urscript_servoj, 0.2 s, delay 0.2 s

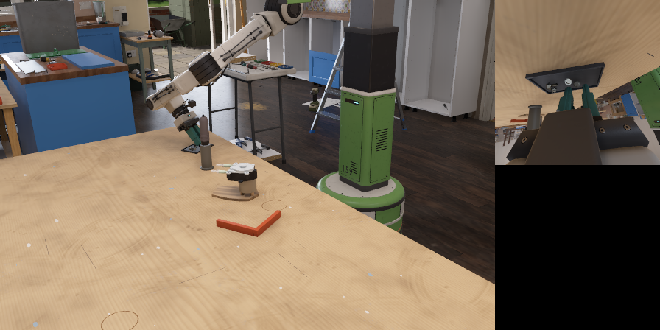R joints -6 63 111 73 -79 -101 -17, 621 -181 29, -32 53 -79, -86 -51 0, 20. Torso joints 488. Base. Camera 1362 1581 645, -44 -82 -36, -87 49 -4
servoj([-0.0976, 1.0996, 1.9308, 1.2785, -1.3834, -1.7610, -0.2994])
rq_move(201)
set_torso([0.488])
set_base([0.000, 0.000, 0.0000])

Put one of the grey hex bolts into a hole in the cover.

servoj([-0.0931, 1.0914, 1.9322, 1.2632, -1.3762, -1.7538, -0.2916])
rq_move(255)
